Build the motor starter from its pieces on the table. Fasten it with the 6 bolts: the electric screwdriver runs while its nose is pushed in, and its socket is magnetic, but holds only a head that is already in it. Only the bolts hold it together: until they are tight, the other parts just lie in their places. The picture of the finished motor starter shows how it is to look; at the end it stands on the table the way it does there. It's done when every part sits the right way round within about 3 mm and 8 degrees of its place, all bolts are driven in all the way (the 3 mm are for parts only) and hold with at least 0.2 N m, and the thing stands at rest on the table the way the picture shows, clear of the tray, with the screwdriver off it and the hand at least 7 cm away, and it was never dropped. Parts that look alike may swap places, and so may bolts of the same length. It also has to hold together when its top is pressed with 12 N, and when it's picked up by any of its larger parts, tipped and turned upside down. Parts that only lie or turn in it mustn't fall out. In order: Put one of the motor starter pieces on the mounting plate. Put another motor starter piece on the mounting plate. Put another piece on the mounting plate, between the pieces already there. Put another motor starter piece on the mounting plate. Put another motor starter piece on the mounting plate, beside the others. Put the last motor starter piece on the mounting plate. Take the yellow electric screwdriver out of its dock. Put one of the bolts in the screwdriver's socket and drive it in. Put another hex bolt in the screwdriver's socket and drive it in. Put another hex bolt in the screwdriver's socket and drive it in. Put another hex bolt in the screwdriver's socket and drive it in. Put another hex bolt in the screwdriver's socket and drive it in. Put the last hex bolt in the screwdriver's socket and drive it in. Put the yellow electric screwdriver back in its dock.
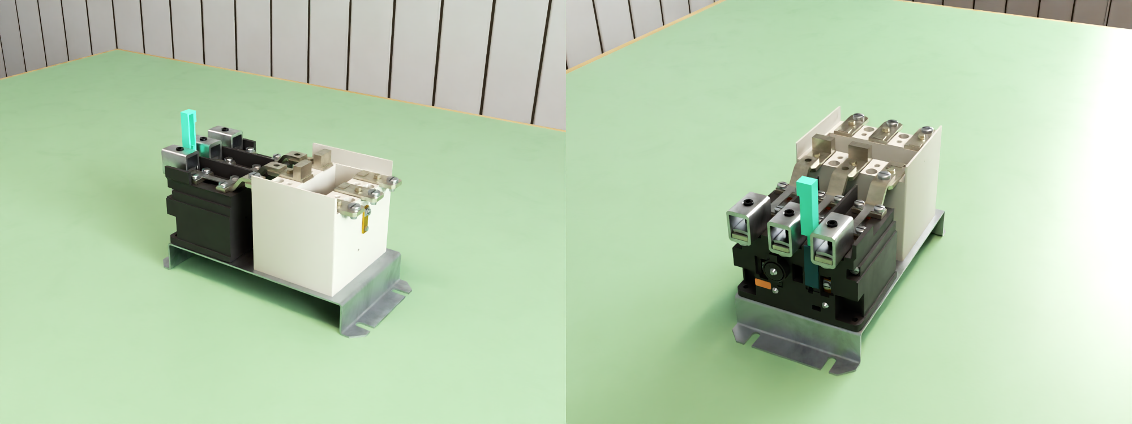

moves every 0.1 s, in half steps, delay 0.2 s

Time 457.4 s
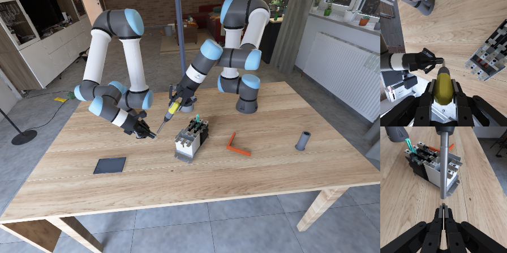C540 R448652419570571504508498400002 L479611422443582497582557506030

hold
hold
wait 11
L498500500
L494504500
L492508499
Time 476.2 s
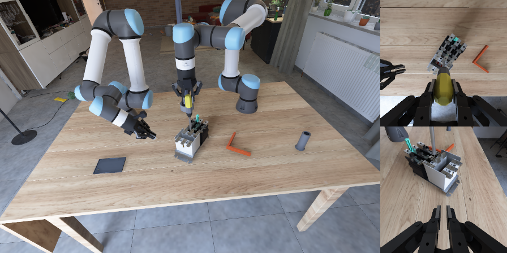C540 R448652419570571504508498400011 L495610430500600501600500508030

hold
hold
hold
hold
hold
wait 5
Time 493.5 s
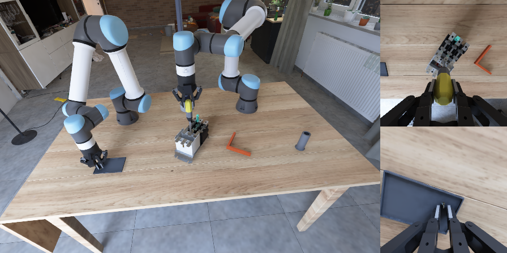C540 R375683399500600499408499461012 L494616430500600501600500508030

R500502500500500500487
hold
hold
hold
hold
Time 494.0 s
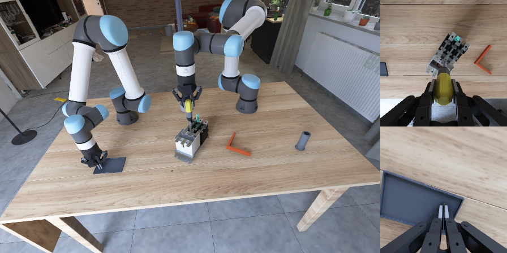C540 R375683399500600499408499461002 L494616430500600501600500508030

R500498500
R500492500
R500484500
R500478500
R500476500
R500476500
R500482500
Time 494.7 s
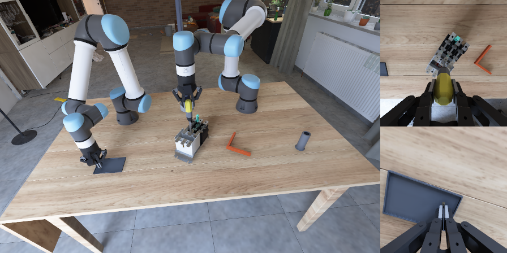C540 R375680399500600498408499461002 L494616430500600501600500508030

R500490500
R500496500
hold
hold
hold
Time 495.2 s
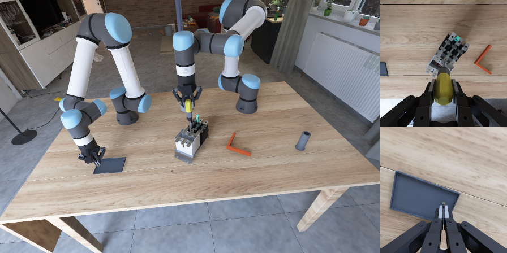C540 R375676399500600499408499461002 L494616430500600501600500508030

hold
hold
hold
hold
hold
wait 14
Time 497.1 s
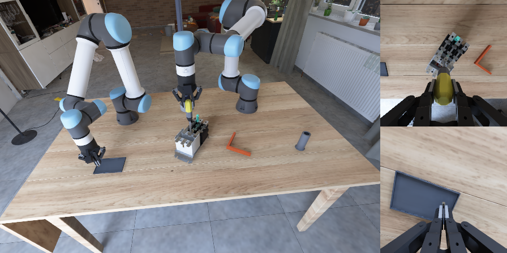C540 R375676399500600499408499461002 L494616430500600501600500508030

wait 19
R502498500500498498500
R514494503500494496500 L500506500
R529488508501486490500 L500502500
R549480514499474484500 L500498500
R567472519498464478500 L500490500
R582466523496458472500 L502480502
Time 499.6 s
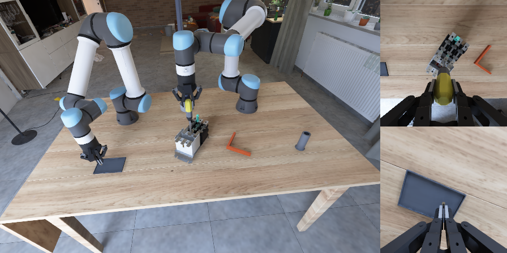C540 R380674400505600499411504454002 L494615430500600501600500508030

R590462525495454467500 L500466500
R592460527493452465500 L496458498500500504500
R590458527491452465500 L494460496499500510500
R592458527487452465500 L489466491498500520500
R592458525485454465500 L481476484498500530500
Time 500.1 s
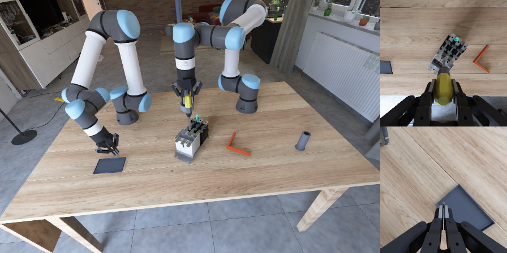C540 R402665407530595500441519422002 L494608430498600501600502508030

R592458525481456464500 L474490480497500540500
R588460525479458464500 L472498478496500548500
R588460527477460466500 L470504477496500550500
R586464527477462466500 L470508479494500546500
R580474523478468472500 L471514486495500536500
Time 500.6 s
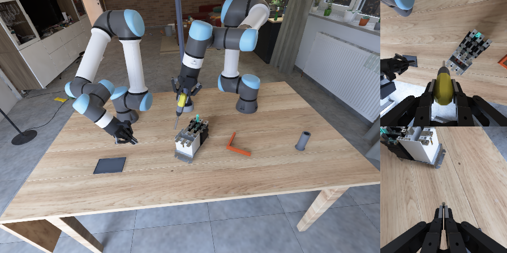C540 R427654414556583503483514402002 L488604425465594499593535508030

R569488516484478477500 L473518490498500526500
R553502510489486485500 L477522492499500516500
R538512507495492492500 L482522497
R524514504496498496500 L488514499
R514510501 L494508500
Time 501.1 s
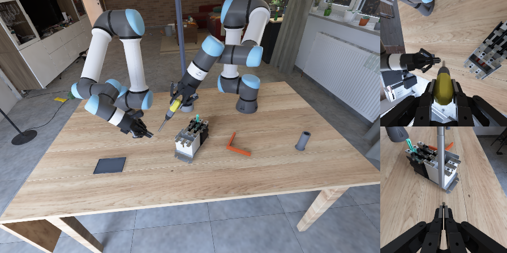C540 R445650418570572505508500400002 L480609422443582497582557507030

hold
hold
hold
L500500500
hold
L500498500500500502500
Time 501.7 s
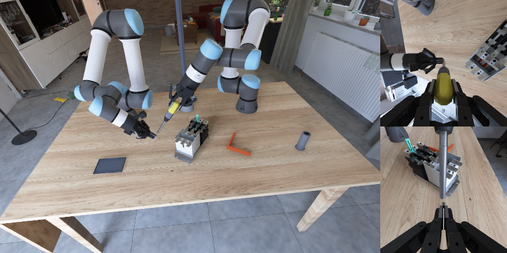C540 R448652419571571504508499400002 L479611422443582496582557507030

L500498500
hold
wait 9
L498502500
L496506498
L494508498
